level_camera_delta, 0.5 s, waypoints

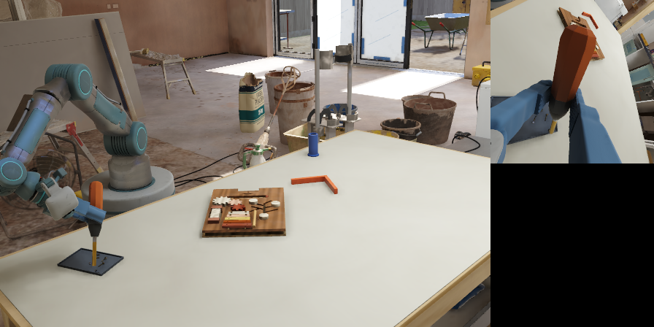R -412 578 1260, 73 60 32, 63 -42 -66, 33. Base. Camera 713, -2 34 94, 100 5 0

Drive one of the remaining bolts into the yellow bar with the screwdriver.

R473518529471443516486
